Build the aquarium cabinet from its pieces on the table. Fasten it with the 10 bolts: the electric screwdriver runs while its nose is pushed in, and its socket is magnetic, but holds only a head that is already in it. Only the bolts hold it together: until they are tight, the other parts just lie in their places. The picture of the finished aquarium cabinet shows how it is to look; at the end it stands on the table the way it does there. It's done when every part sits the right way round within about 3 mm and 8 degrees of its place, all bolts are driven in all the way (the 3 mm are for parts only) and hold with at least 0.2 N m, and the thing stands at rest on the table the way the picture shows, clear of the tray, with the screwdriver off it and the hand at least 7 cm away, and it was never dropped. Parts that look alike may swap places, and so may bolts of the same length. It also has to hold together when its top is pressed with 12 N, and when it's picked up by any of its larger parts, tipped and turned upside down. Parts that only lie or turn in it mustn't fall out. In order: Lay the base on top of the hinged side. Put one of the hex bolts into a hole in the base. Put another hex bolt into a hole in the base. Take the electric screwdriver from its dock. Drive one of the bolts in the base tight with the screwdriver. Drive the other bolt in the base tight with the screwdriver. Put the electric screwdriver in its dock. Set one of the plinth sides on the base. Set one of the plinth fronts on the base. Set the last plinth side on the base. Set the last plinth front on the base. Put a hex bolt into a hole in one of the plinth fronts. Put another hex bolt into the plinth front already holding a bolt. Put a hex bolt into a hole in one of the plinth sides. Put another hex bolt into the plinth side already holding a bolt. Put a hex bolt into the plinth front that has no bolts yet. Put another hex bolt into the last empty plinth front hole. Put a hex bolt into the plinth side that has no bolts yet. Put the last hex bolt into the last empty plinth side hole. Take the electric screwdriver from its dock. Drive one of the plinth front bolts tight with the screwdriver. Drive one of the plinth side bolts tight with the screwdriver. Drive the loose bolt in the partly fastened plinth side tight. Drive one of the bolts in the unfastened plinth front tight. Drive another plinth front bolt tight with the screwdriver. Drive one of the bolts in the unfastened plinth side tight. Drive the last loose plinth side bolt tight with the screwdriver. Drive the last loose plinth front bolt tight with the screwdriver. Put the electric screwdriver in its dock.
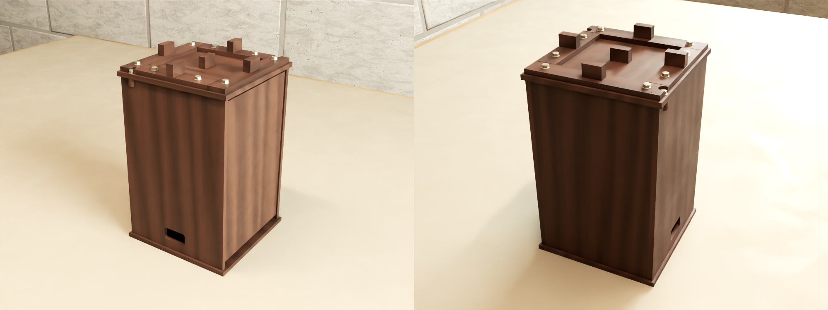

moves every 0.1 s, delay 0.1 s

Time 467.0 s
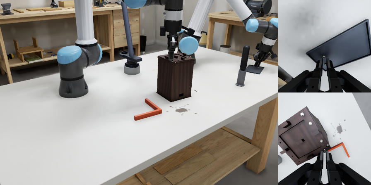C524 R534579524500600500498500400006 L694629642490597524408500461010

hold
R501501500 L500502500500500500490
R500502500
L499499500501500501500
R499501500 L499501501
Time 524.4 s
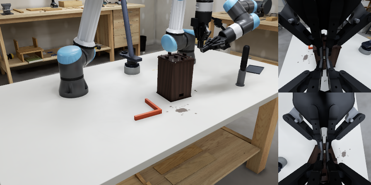C524 R572573549500600500529500404006 L577578551413542474471500596010

hold
hold
L502498501
L506497502
R496499500 L511496504502500501500
R490498500 L515497504506499501500
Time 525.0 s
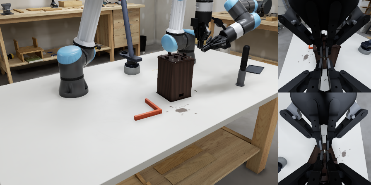C524 R572573549500600500529500404006 L579577551413542474471500596010

R479496499 L514503502516498502500
R468494499 L512511500527496503500
R457494499 L507520496537494503500
R448495500 L503526493545492502503
R444499500 L500531492549490500500
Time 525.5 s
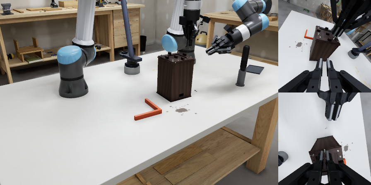C524 R555570549501600501529500404006 L585583551413548488464456583011

R444503500 L499532492549489497500
R451509499 L498531492548488493500
R463514498 L498529491547488490500
R477516498 L498528491546487487500
R488514499 L498529492546485484500
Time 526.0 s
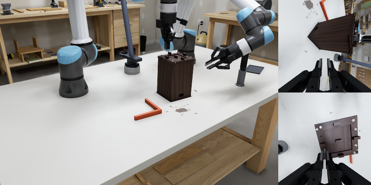C524 R530575549501600501529500404005 L584599546419556517445417510013

R496509500 L499529492544485481500
R499505499499500501500 L500531491543484479500
L499531492540484477500
L498531494537485475500
L496526497529488478500
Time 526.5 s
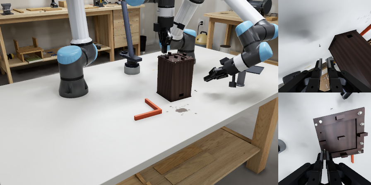C524 R529578548500600500529500404005 L584615542433561543429466439013

L495521500520491483500
L495515501512494489500
L497508502505498495500
L498503502
L499501501500500500500
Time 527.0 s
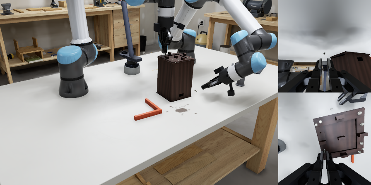C524 R529578548500600500529500404005 L582624542442562553433500426013

hold
hold
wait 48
L499501502
R499500500 L496502504
L491503508
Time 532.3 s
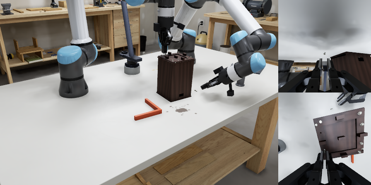C524 R529578548500600500529500404005 L581624543442562553433500426013

R499501499 L486505512
L484507514
R500501500 L485508514
L489507510
R501501500 L494506505
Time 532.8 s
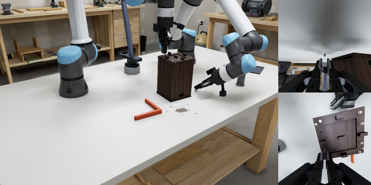C524 R528579548500600500529500404005 L574628550442561553433500426013

R501501500 L498506501
R501501501 L500505500
L500503500
L500502500
R500501500
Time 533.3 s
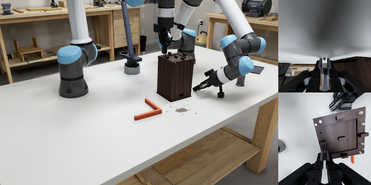C524 R529579548500600500529500404006 L573630550442562553433500426013

L500501501500500500494
R500500500
hold
L500501500
hold
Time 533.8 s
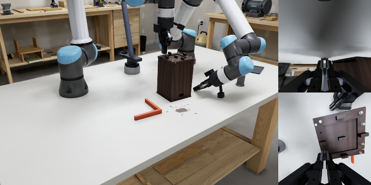C524 R529579548500600500529500404006 L573630551442562553433500426006

hold
hold
hold
hold
hold
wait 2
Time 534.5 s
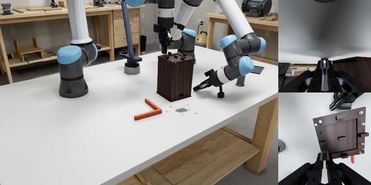C524 R529579548500600500529500404006 L573630551442562553433500426006

hold
hold
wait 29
R500501500 L500500500
R500502500 L500499500
R500502500 L500496500
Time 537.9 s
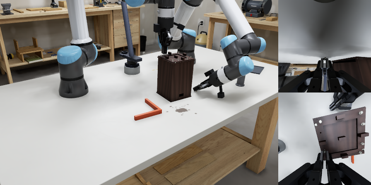C524 R529579548500600500529500404006 L573630551442562553433500426006

R500502500 L500493500
R499502500500500500505 L503493499
L509495498
R500500500 L514498498
L516499498
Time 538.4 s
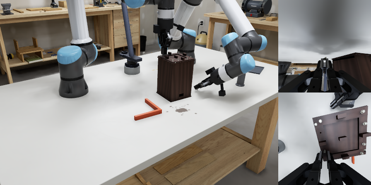C524 R528580548500600500529500404011 L575628550442562553433500426005

R500498500 L517500497
R500496500 L518501496
R500493499 L513503498
R500490499 L507506499
R501490499 L502507500
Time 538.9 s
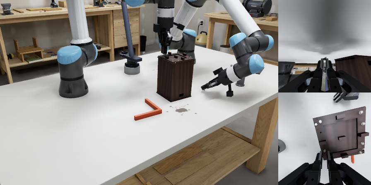C524 R528579548500600500529500404011 L583628549442562553433500426005

R501492499 L500506500
R500496500 L500504500
R500498500
L500501500
hold
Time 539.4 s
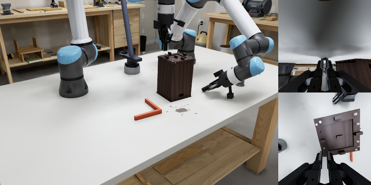C524 R528575548500600500529500404011 L584630549442561553433500426005

hold
hold
hold
hold
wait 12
L500501500500500500509
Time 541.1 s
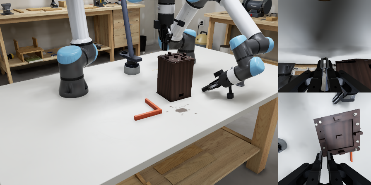C524 R529575548500600500529500404011 L584630549442561553433500426005

hold
hold
hold
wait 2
L500500500
L500497500498501500500
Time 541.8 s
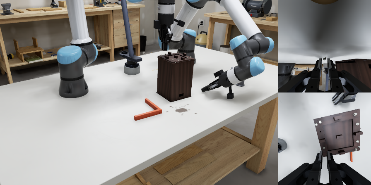C524 R529575548500600500529500404011 L584630548442561553433500426015

L500493500495504501500
L499488500489511503500
L499486501482519505500
L499484502475528508500
L499485503471534509500
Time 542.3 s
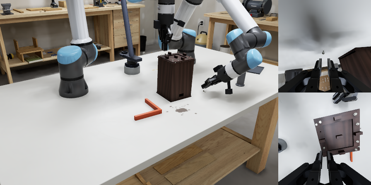C524 R529575548500600500529500404011 L584625549449569551419481444015

L499487503470537508500
L499490502471539508495
L498491502472542507500
L499493502474543505500
L499494502474544504500
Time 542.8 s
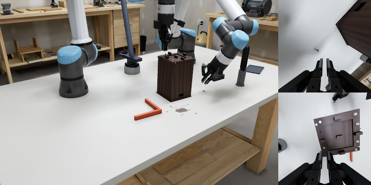C524 R529575548500600500529500404011 L583619550469587539414457528010

L498496502476545502500
L498496502478546500500
L498497502481546498500
L498497502482547497500
L498498502483548495500
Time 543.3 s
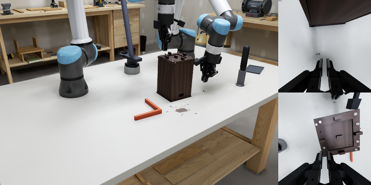C524 R529575548500600500529500404011 L582617551491598517472481594010

L498498502485548492500
L498498502486548490500
L498497501488546489500
L498498501490543488500
L499502500493533489500
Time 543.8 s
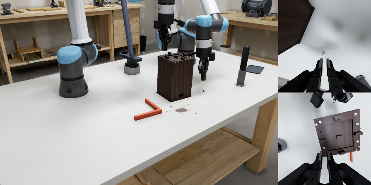C524 R529575548500600500529500404011 L581616552510599490556502583010

L500505500495524491500
L501506500497513495500
L501505500499505498500
hold
L500501500500500500500
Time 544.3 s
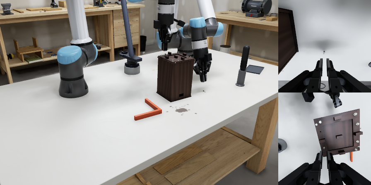C524 R529575548500600500529500404011 L582618552516597480579500562010

hold
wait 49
L501504498500502500500
L503510495500504500500
L505517491500506500500
L507524489500508500500
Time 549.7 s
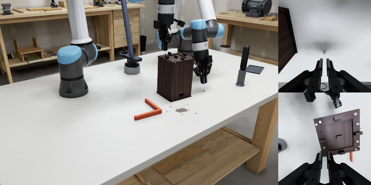C524 R529575548500600500529500404011 L582621550515597479581500559010

L507524490499508500500
L504517495
L501510499
L500506500
L500504500500500500500
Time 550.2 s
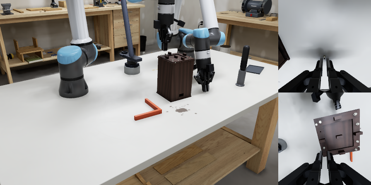C524 R529575548500600500529500404011 L584630547513597478586500552010

L500503500
L499502500500500500495
L499502500499500500495
L499502500499500499492
L500502500499500499500
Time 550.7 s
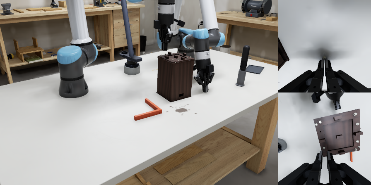C524 R529575548500600500529500404011 L584631547514596477586500552001

L500502500499500500500
hold
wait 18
L500500500
L499497500
R503499500 L499489500501499502500
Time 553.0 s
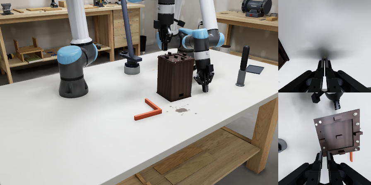C524 R529575548500600500529500404011 L584631547514596476586500552002

R509498500 L499480501503497505500
R519496501 L499472502506493512500
R531493502 L498465504510488521500
R542490503501500500505 L497460506514483530500
R550488505 L500456506517478536500
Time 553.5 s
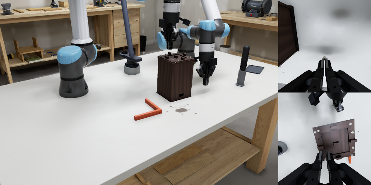C524 R537573548500600500529500404011 L583619548499599485579510561002

R555486504500500499496 L501454506518474539500
R556487503 L500451506518471541500
R549490502 L498452505517469540500
R539495500 L497453504516468539500
R526499500 L497457503515469537500
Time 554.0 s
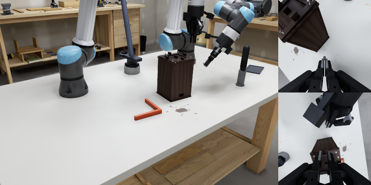C524 R565566550499600500529500404013 L583594551439579497525523594002

R513502500 L496464501513472532500
R505502500 L494475499510479525500
L491487498506486517500
R500501500 L491497498503492509500
L493501498
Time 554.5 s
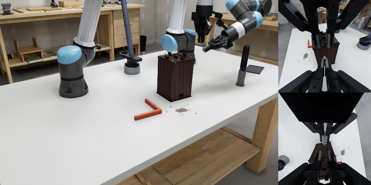C524 R572566550500600500529500404013 L580578552414544476474502597002

R500500500 L496502498
hold
hold
hold
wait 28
R501503500
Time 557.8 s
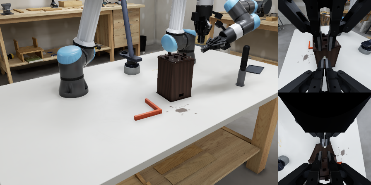C524 R572566550500600500529500404013 L578578551413542474471500596002

R502507500
R502511500 L499500500
R501512500
R500510500
R500506500
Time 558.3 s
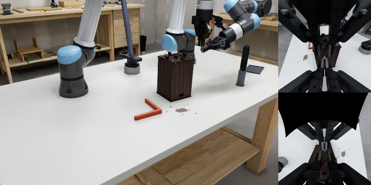C524 R573571550500600500529500404013 L577578551413542474471500596002

R500504500
hold
R501501501
R501500501500500500494
R500500500
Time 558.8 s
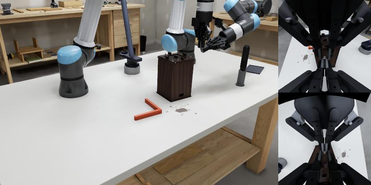C524 R573573550500600500529500404013 L577578551413542474471500596002

hold
hold
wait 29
L501500500500500500514
L501500500500500500504
hold
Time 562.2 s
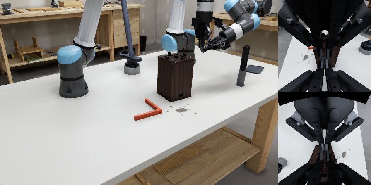C524 R573573550500600500529500404006 L577578551413542474471500596012

hold
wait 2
L501499500
L503498501
R499500500 L509495502
R496499501 L517492505501501497500
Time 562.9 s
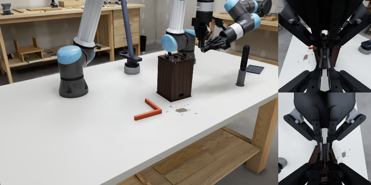C524 R573573550500600500529500404006 L578578551413542474471500596010

R489496502 L526489509501502493500
R479493503 L536485513502504486500
R470491504 L542484516503506479540
R461491504 L548487519504508473500
R455495504 L553492521505509468500
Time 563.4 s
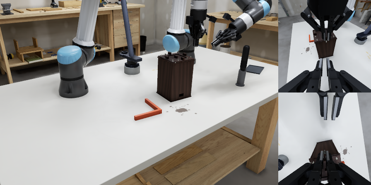C524 R565570551500600500529500404006 L594571556422559479476503597011

R455501505 L556497520505509466500
R459507506 L557499519505509465500
R467513505 L556502517505510465500
R477516503 L552503516505509467500
R489514502 L544505515505507472500
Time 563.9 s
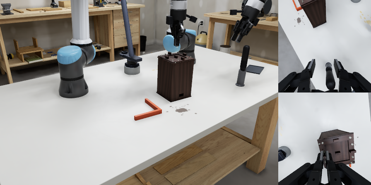C524 R542572554501600500529500404006 L624570567467594494496505600050

R497510501 L534505512503505478500
R500507500 L521506507502503485500
R501505500 L510505503501502492500
L503503501501501496500
R500500500 L500501500
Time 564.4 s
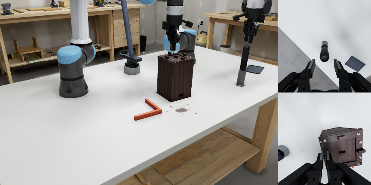C524 R540577555500600500529500404006 L639572572498600500505500600050

hold
hold
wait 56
R500501500 L500499500
R499503500
R499504499 L499504500
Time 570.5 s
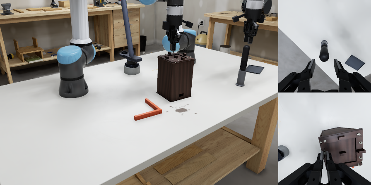C524 R540577555500600500529500404006 L639572572500600500505500600050

R500503499 L498512500499500499500
R501502500 L499523500
R501502501 L501532500
R501502500 L501533500
R501502500 L500528500
